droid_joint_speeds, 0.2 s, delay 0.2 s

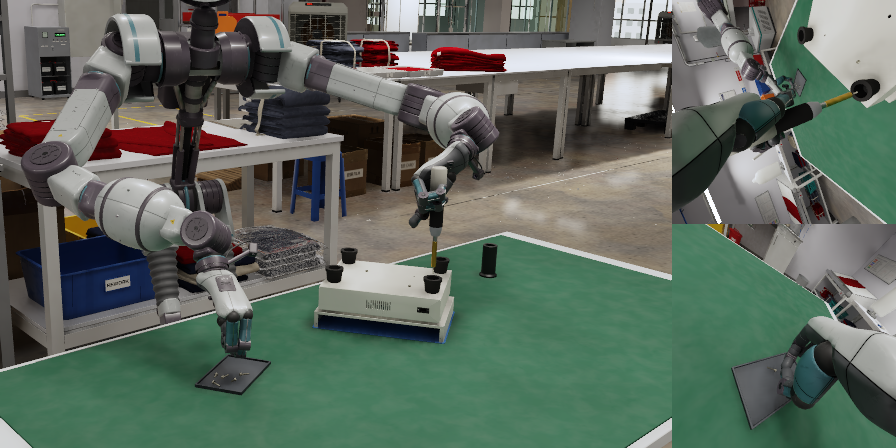R joints 74 36 -67 75 30 -54 51, 900 -235 39, 7 -3 -100, 99 -8 7, 0, tips 24 50 133, 28 65 135, 9 55 84. L joints 91 44 -69 70 123 -48 -140, 950 210 301, 83 -31 -46, 43 88 18, 0, tips 84 -118 98, 31 -53 101, 7 -52 91. Torso joints 500. Base. Camera 2296 -789 715, -84 47 -26, 48 88 3

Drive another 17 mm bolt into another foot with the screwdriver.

[0.00, -0.02, 0.04, -0.08, 0.12, 0.02, -0.04, 1.00, 0.000, 0.000, 0.000, 0.000, 0.000, 0.000, 0.000, 0.000, 0.000, 0.00, 0.00, 0.00, 0.00, 0.00, 0.00, 0.00, 1.00, 0.000, 0.000, 0.000, 0.000, 0.000, 0.000, 0.000, 0.000, 0.000, 0.000, 0.000, 0.000, 0.00]
